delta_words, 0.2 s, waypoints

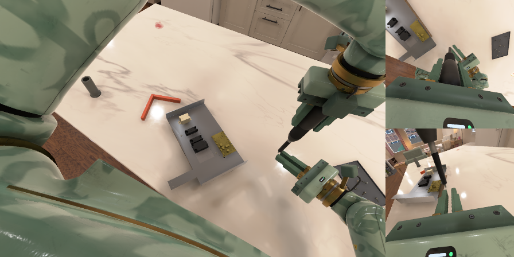R 264 488 206, -57 23 79, 81 0 58, 9. L 250 322 217, 0 100 -1, 94 0 -33, 35. Base. Head 28 58. Camera 599, 0 85 53, 100 0 0

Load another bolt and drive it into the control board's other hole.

R right 6 up 2 near 7 open 1 L left 28 up 5 away 5 cw 8 close 10 B500500500 E500500
